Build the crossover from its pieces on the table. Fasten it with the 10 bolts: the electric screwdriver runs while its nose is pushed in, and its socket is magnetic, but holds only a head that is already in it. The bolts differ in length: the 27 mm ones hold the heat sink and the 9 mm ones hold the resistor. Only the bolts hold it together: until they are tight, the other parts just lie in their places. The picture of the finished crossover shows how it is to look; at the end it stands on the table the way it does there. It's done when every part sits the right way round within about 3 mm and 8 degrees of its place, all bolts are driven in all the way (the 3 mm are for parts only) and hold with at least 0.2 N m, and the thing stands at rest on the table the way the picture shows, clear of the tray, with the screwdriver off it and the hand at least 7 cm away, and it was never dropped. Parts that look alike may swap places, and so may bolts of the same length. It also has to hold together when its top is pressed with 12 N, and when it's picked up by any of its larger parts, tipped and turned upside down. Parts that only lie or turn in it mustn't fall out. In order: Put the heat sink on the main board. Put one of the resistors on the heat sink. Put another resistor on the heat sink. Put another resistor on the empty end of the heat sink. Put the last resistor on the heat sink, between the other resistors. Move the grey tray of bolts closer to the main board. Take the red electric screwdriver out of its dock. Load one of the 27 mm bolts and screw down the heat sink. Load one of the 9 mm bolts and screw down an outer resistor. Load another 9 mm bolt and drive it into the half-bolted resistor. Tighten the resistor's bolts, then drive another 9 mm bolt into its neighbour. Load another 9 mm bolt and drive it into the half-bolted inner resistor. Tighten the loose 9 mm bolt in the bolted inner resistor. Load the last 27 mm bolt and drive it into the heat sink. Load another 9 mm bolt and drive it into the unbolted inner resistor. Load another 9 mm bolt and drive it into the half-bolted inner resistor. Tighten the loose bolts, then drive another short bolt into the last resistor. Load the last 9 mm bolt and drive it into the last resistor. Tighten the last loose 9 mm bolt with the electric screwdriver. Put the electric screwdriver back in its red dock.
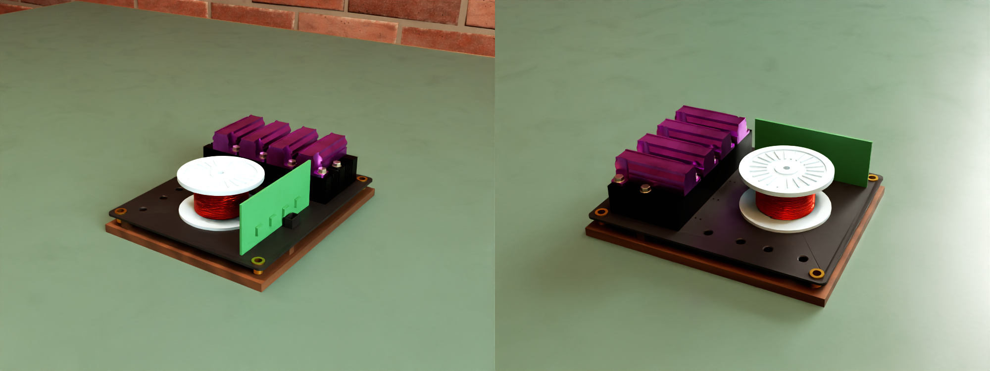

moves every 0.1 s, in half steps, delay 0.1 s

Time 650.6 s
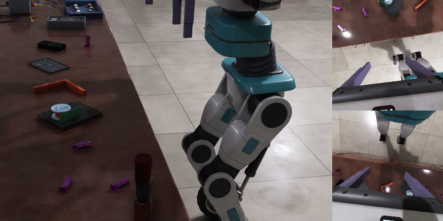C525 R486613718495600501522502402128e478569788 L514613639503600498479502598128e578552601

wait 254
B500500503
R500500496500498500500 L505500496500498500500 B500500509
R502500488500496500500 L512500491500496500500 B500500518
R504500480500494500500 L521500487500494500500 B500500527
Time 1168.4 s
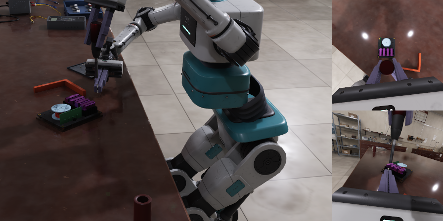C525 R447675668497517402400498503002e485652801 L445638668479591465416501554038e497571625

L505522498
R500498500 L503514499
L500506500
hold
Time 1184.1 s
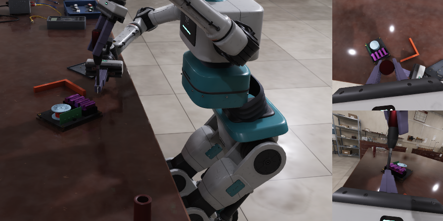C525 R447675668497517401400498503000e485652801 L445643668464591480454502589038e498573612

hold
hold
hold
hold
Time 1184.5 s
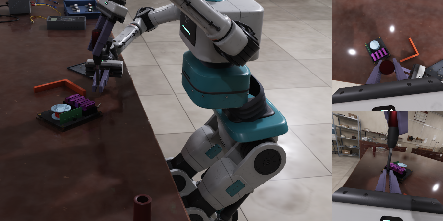C525 R447675668497517401400498503008e485652801 L445643668464591480454502589038e498573612

hold
R502498505 L500492500
R501496514 L500482500
R498496533504500500500 L500466491500510500500
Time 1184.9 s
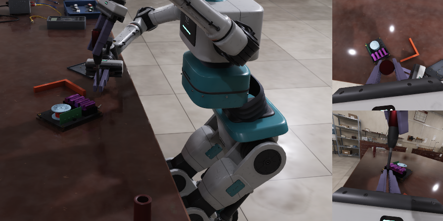C525 R447675669497517401400498503008e485652801 L445642668465591480454502589038e498573611

R496496553512500502500 L499452477501522498500
R490492572525498505500 L497452452500540496500
R484490587537496507500 L495460426500558496500e537522390
R476492597546496507500 L493474414502568496500
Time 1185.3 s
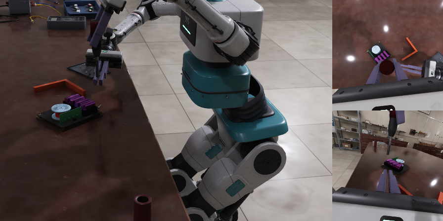C525 R445673684497534406400494501008e490637810 L444632658462592492483502599038e504574595

R472494601552496506500 L492492411500570500500
R465498604556496506500 L492516427499560502500
R462498607558494507500 L494538453501542503500
R461496609558494507500 L496542477499524502500
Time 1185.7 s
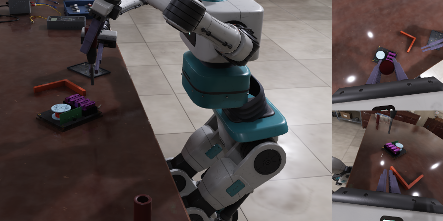C525 R439673703497565424401490496008e493627814 L443633642462592509524501597038e511585576

R459494612561492506500 L499532493
R458496614563490505500e464468478 L500516500e501500498
R456498613564490503500
R455504610566488500500 L502498501
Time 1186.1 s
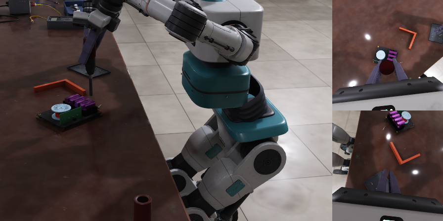C525 R430673728496591460402490485008e490621812 L442640640462592511531502595038e512590572

R455512610569486499500
R464526590560488499500
R476540560546492500500
R487542532528494499500
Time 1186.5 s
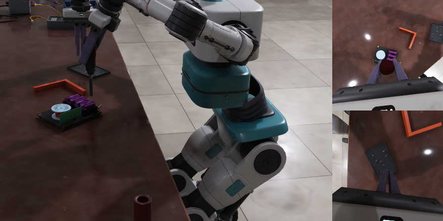C525 R422678750499600503403500475008e480616804 L443640640462592511530502595038e513590572

R496532511512498500500
R502518501
R503508499
hold
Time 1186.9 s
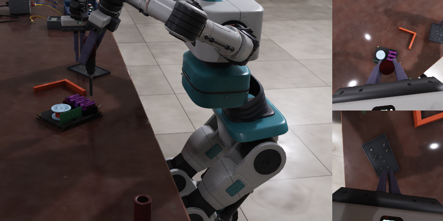C525 R421684752499599512404502473008e477617801 L443640641462592511531502595038e513590572

R500500500
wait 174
R502496496 L502494496
R506492489 L504488493500502500500
R512482475500504500500e493486492 L509476484
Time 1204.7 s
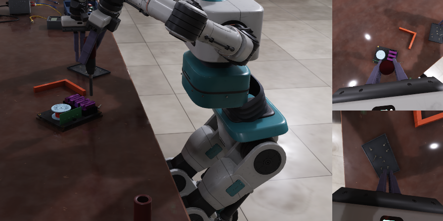C525 R421684752499599512404502473008e477617801 L443640640462592511531502595038e513590572

R519472458500508500500 L516462475500504500500
R528466438500510500500 L523446462500508500500
R532466417500514500500 L530434455500510500500
R535468407500516500500 L532426449500514500500
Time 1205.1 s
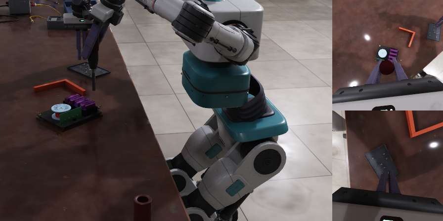C525 R425679743499599512402501478008e474614798 L446632635462592512534502594038e518589568

R533472402500516500500 L532426449500516500500
R534478400501514498500e462476436 L529448456500516500500e534500484
R533482399498514499500 L521486466500514500500
R531486398498516499500 L514514478500508500500
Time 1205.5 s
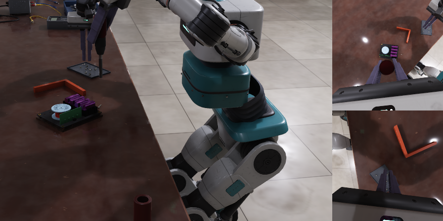C525 R433672718500599512400501491008e464609782 L453617623464591517546501589038e528591563

R531490398498516499500 L507520492
R530498400500514500500 L500514500
R532504401500514500500 L499506502498500499500
R532510401498512499500e482492417
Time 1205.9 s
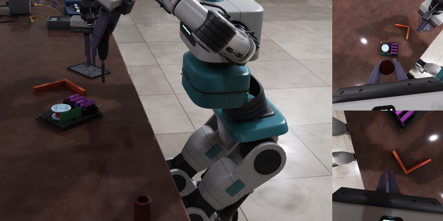C525 R439671699502599512400502502008e458607768 L455621621464592518548501588038e529593561

R531514403497512501500
R528522404497512501500
R524534403500510500500
R518542414500506500500
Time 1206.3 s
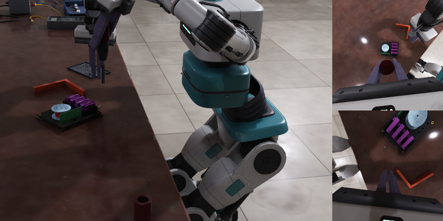C525 R446674677503599511401502512008e455606749 L455621621464592517548502588038e528592562

R513544434497504501500
R508540461
R502532483
R499520497
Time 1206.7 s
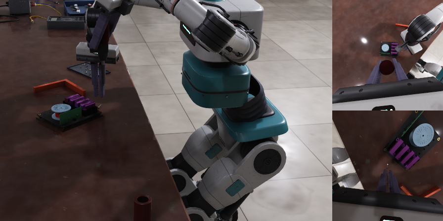C525 R449683662504599511401502515008e455611734 L454621621464592517548502588038e528592562

hold
hold
R500500500
hold
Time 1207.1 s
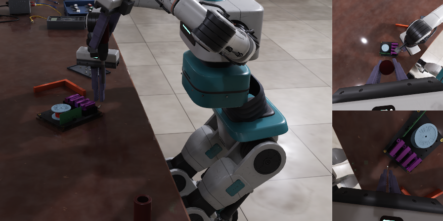C525 R449686661504599511401502515008e455612734 L454621621464592518548502588038e528592562

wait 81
R501504498
R499510497497502501500
R502516496495502502500
R504518497495500502500
R503520499
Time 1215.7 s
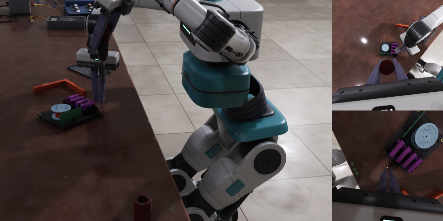C525 R449688661503600509401502516008e455614735 L454621621464592518548502588038e528592562

R501518498497500501500
R501512498
R500508500
hold
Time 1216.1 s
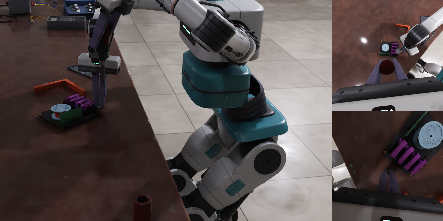C525 R449691660502600507401501516008e454616736 L454621621464592518548502588038e528592562

hold
R500504500500500500492
hold
hold
hold
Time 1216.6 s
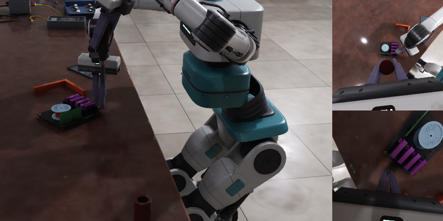C525 R450691660502600506401501516001e454616736 L455621621464592518548502588038e528592562

hold
hold
hold
hold
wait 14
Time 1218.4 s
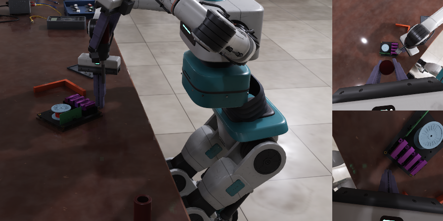C525 R450691660503600506401502516002e454616736 L455621621464592518548502588038e528592562

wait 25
R499504502
R499498502 L498498504
R499488502 L498500508
R500468500491500500500 L496502520
R498452499478500502500 L494502531
R495454497455498503500 L494502545
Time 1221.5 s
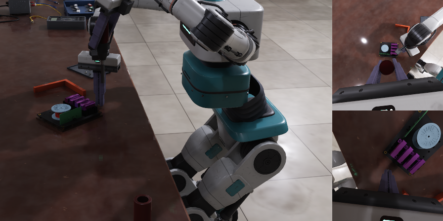C525 R450688660502600504401502516002e454614738 L454621623464592518548502588038e527592562

R495464497432494504500 L493500553
R496474500419492506500 L492500560e474478527
R497480501414492507500e551580672 L490500560
R498484504416494508500 L490498560e468480533
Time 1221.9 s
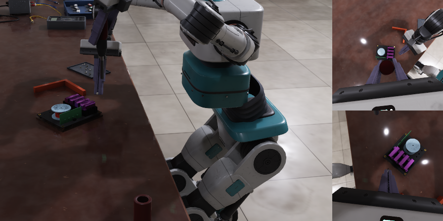C525 R448678660499587451401504509002e460625777 L452622636464592517548502588038e519588570

R498484508418494507500e586590625 L490496560
R498488512429496509500 L488498559
R495500513443500508500 L487506557
R494500511454500504500 L485502556
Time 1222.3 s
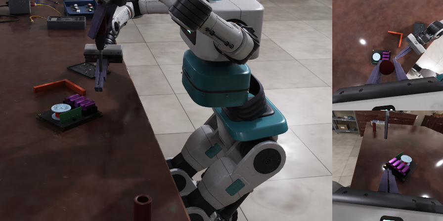C525 R449674662498552415400502503002e473639795 L450622648464592517548502588038e514583575

R494502511461500504500 L486500559
R495504513468500505500 L488508559e474488543
R496506511474500506500 L491516559
R499506511479500505500 L493524551
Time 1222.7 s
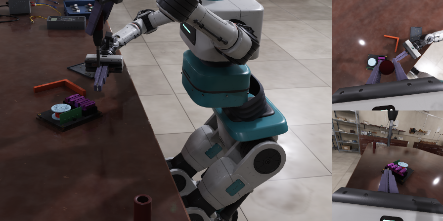C525 R447673665497524403400500503002e486657799 L446624661465592517548502588038e507580584

R500506509487500502500 L494536540
R500504504495500502500 L497540526
L499536511
R501500498 L499526502
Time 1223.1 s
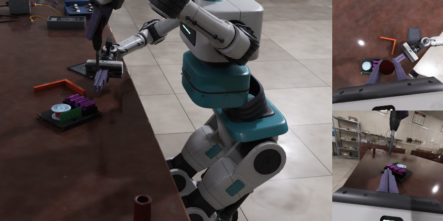C525 R447674668496513401400498504002e493665798 L445632670464592517548502588038e501582590

L501516498
L501508498
hold
hold
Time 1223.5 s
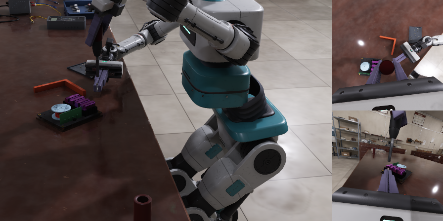C525 R447674667496513401400498503002e493665798 L445636670464592518548502588038e501583590

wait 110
L500500500
L499506502e503498499
L499514502
R500500500 L499520502
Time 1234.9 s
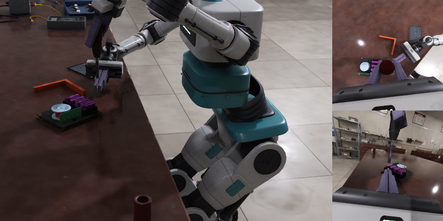C525 R447674667496513401400498503002e493666798 L444638671464592518548502588038e501583590

L499520502
L498514499
L500508500
L500504500
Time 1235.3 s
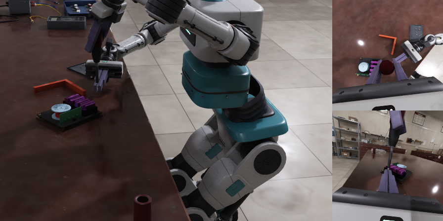C525 R447674667496513401400498503002e493666798 L444641671464592518548502588038e500584590

L498502499
L501500498
hold
L504500500500498500500
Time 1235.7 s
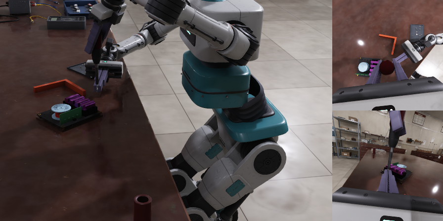C525 R447674667496513401400498503002e493666798 L444642670464592518548502588038e500585589

L504500502500496500500
L501500503500492500500
L496500503500488500500
L494500499500484500500
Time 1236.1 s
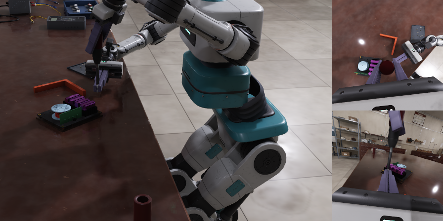C525 R447674667496514401400498503002e493666798 L444642671463592516544502590038e500584590

L496500495500480500500
L499500493500474500500
L500500491500470500500e506478517
L502502492500466500500
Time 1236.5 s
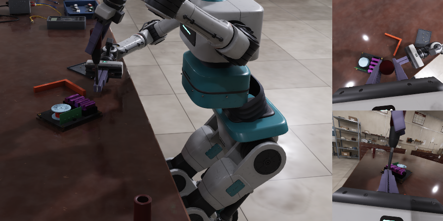C525 R447674667496514401400498503002e493666798 L444642670461592508524501597038e500580594

L505502496500462500500
L504502497500462500500
R500496500497500501500 L501500498500464500500
L497500496501462498500
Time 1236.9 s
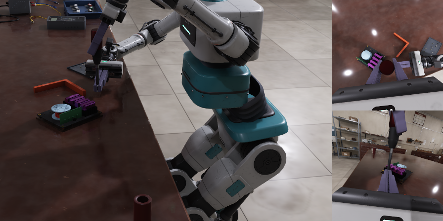C525 R447674668497513401400498503002e492665798 L444642669459591498499502600038e500577599

L497500494501462498500
L499498493500462500500
R500500500 L502498492499462502500e502482533
L504498493500464500500
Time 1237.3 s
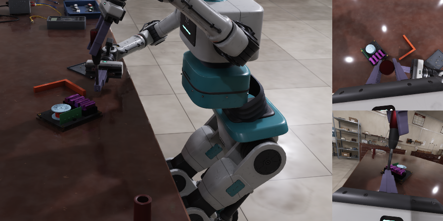C525 R447674667496513401400498503000e493666798 L444643668463592485466502594038e499573608

L504498493500464500500
L506498494500462500500
L505498496498462499500
L504498497498464499500
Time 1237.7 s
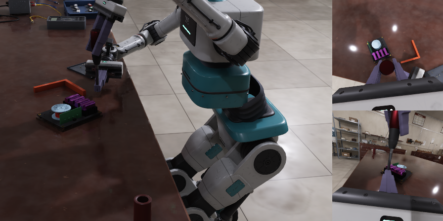C525 R447674667497513401400498503000e493666798 L445643668469592475441501581038e498571616

L504500497500464500500
L505500496500462500500
R500500500 L506498497500462500500
L506498497500464500500e499498531
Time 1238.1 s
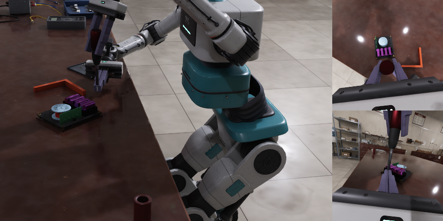C525 R447674667497513401400498503002e493666798 L445643667476592468422502563038e497572621

L505498498500470500500
L503498499500492500500
L500500500501508498500
L500498500501508498500
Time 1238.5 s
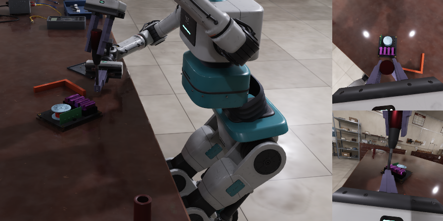C525 R447674667497513401400498503000e493666798 L445643667481592465414501551038e497571626

hold
hold
hold
hold
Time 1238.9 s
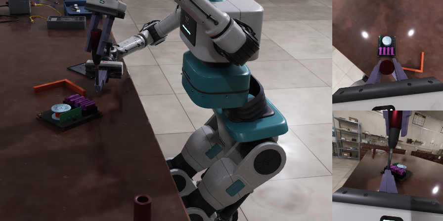C525 R447674667497513401400498503000e493666798 L445643667480592466415502553038e497571625

hold
hold
hold
hold
hold
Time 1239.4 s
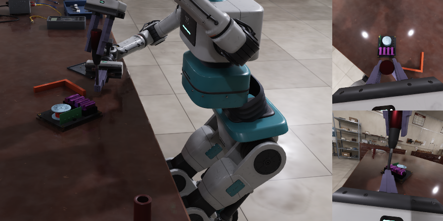C525 R447674667497513401400498503000e493666798 L445643667480592466415501553038e497571625

hold
hold
hold
hold
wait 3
